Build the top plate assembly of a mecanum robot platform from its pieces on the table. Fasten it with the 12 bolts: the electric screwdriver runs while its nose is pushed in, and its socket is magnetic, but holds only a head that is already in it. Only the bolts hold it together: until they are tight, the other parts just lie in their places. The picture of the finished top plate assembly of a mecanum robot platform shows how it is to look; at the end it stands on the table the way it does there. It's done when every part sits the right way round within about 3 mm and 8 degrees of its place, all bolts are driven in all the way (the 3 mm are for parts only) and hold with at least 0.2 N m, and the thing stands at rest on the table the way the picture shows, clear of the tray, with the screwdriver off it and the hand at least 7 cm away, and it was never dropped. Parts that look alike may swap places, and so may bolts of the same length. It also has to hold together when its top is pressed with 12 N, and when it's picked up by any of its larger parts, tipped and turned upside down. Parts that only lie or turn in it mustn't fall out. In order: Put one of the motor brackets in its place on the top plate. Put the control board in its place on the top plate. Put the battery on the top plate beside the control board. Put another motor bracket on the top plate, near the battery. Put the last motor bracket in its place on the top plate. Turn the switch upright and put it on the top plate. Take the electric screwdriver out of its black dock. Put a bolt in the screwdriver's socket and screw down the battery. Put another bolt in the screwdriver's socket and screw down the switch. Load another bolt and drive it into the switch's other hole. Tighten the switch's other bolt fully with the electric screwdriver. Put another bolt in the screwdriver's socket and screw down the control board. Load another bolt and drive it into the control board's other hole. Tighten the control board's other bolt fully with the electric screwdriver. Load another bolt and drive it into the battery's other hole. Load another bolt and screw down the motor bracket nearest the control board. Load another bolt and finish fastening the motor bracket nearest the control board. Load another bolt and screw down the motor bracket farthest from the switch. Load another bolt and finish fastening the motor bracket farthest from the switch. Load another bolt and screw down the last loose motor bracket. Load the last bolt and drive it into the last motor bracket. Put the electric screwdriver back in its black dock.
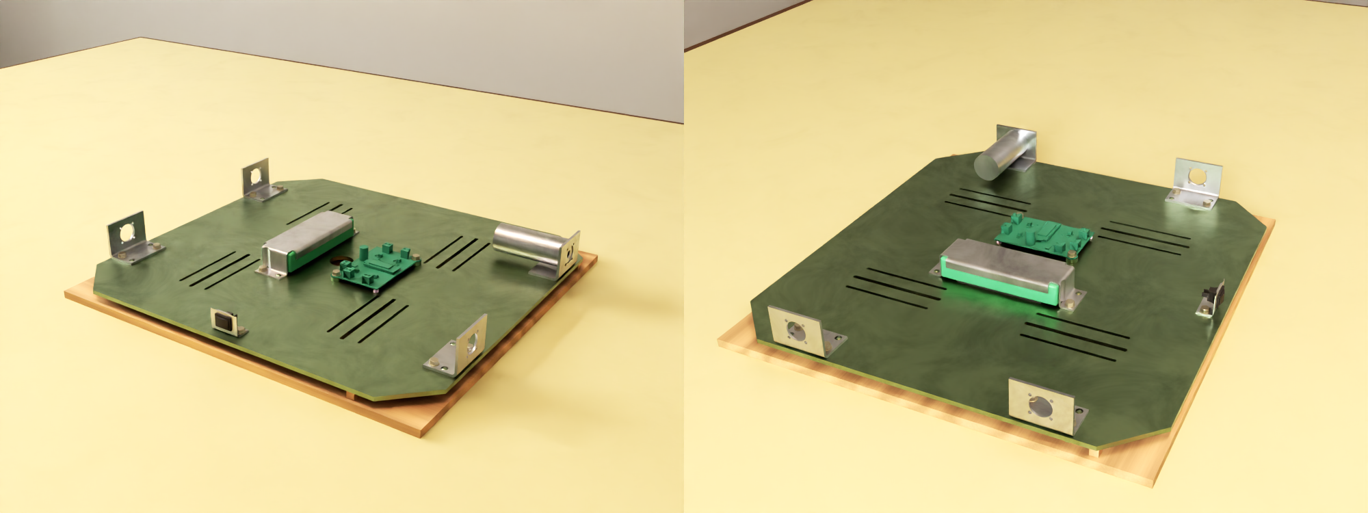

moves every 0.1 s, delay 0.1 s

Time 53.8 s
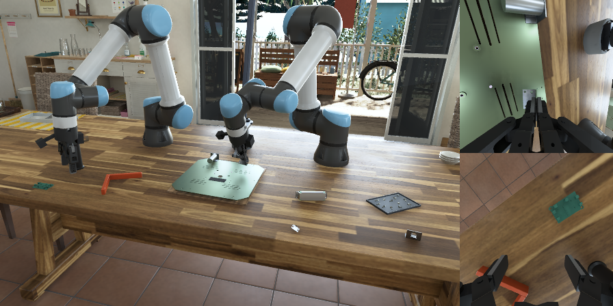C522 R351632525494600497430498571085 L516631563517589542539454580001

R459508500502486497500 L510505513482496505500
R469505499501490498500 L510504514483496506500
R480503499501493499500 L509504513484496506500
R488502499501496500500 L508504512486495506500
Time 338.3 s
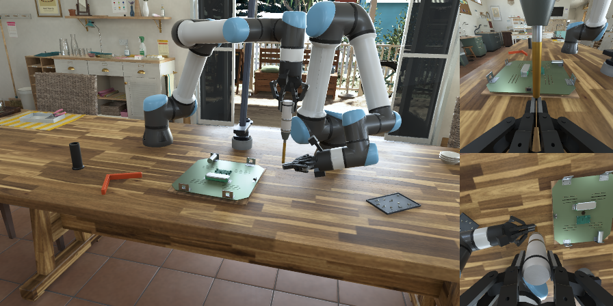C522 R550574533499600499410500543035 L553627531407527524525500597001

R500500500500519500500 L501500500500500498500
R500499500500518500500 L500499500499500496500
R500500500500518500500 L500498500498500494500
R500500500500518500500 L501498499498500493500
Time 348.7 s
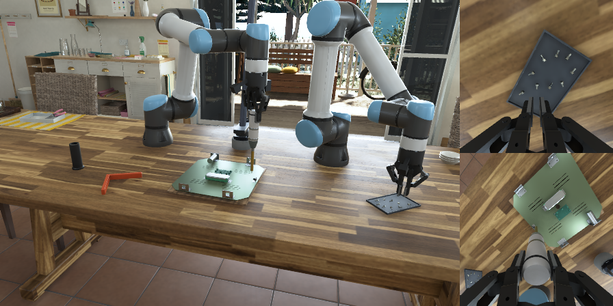C522 R522583534499600499447500585035 L648637503500600500421500562010

hold
hold
hold
hold
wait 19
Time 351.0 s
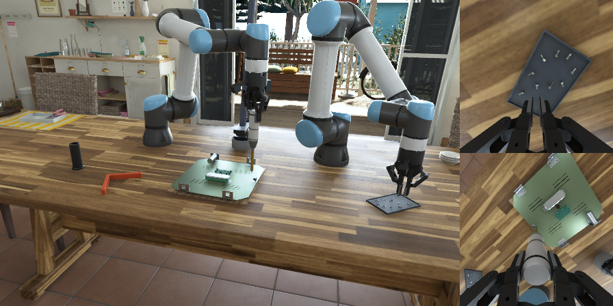C522 R522583534499600499447500585035 L648637503500600500421500562010

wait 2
L500500500500500500503
R503502502 L499504499500503500503
R508507504 L497509497500506500495
R508510505 L497511497500506500500
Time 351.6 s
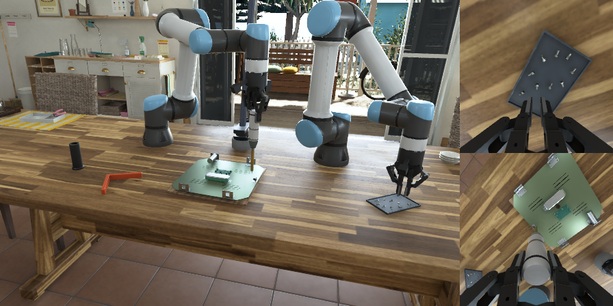C522 R522584535499600499447500585035 L647638503500600500422500563012

R504510503 L498510498500504500500
R502509501 L499507498
R501508499 L499505499
R501506499 L499504499
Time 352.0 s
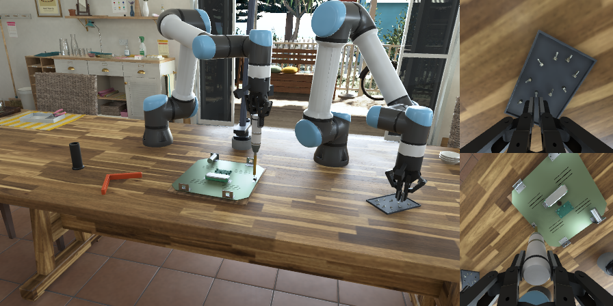C522 R525588536499600499447500585035 L646642502500600500426500568006

R500503499 L499504499
R501502499 L499503500
R501501499
R500502500
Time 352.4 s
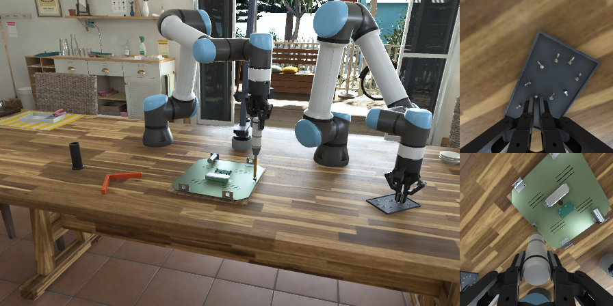C522 R525591535499600499447500585035 L646644502500600500426500568006

R500501500
R500501500
hold
hold
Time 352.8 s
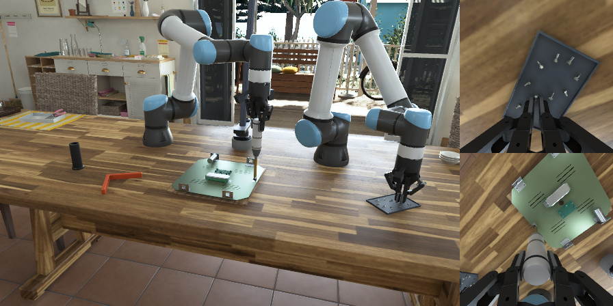C522 R525592535499600499447500585035 L646644502500600500426500568006

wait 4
L501499500
L501499499
hold
L500500499
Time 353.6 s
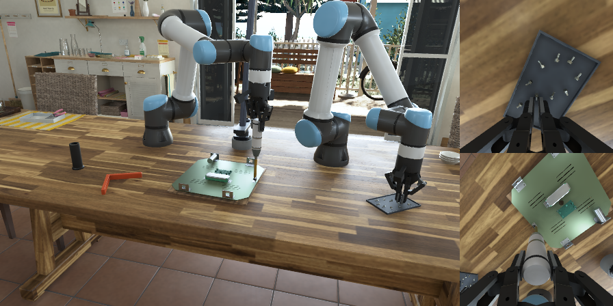C522 R525592535499600499447500585035 L646643502500600500426500568006

hold
hold
L500501500
L500502500
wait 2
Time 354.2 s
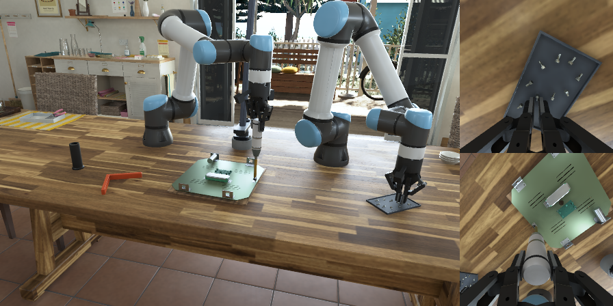C522 R525592535499600499447500585035 L646644501500600500426500568006

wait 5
L500500500
L500499500
hold
hold
hold
L499501501
hold
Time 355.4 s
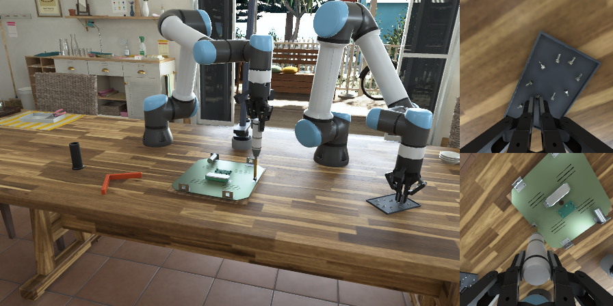C522 R525592535499600499447500585035 L646644501500600500426500568006

L500501500
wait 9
R499499499
hold
hold
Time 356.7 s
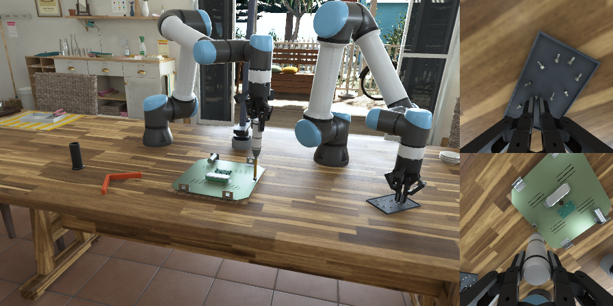C522 R525592535499600499447500585035 L646644502500600500426500568006

R500501501
R500502501
R500503501
R500504500
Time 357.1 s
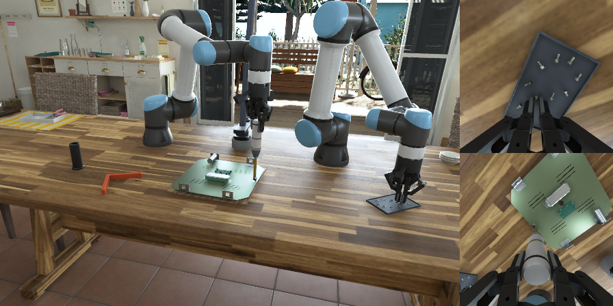C522 R525592535499600499447500585035 L646644502500600500426500568006

R499505500
R499505500
hold
R500504500
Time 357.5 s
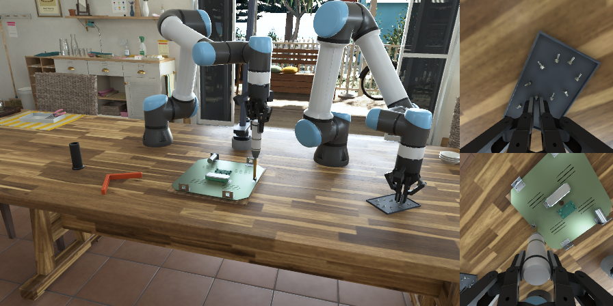C522 R525593535499600499447500585035 L646644502500600500426500568006

hold
hold
hold
R500503501
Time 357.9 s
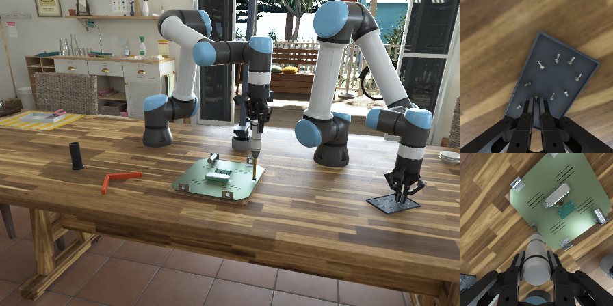C522 R525593535499600500447499585035 L646644502500600500426500568006

hold
R499503501
R499504499
R499503499
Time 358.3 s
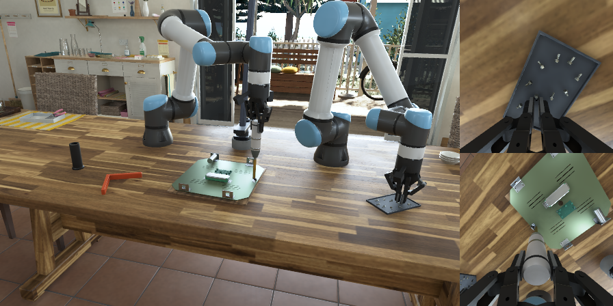C522 R525593536499600499447500585035 L646644502500600500426500568006

R501500499
R501499500
R501500500
L500501500
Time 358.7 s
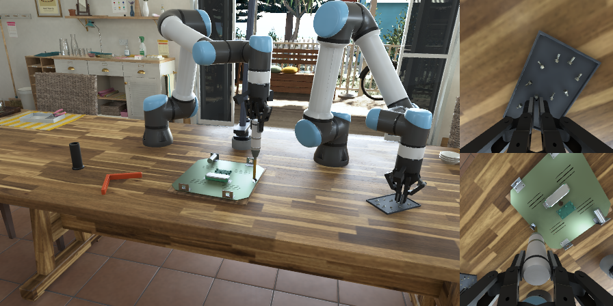C522 R525592535498600499447500585035 L646644502500600500426500568006

hold
hold
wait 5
R501499500
R501497500
